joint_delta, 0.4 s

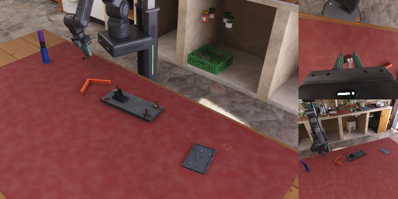R joints -35 37 107 12 50 -4, 346 167 89, -27 0 -96, -48 87 14, 28. Torso joints 438. Base. Camera 864 1816 971, -40 -70 -59, -87 50 0

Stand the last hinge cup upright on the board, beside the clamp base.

R496499484483528245495 B500500500
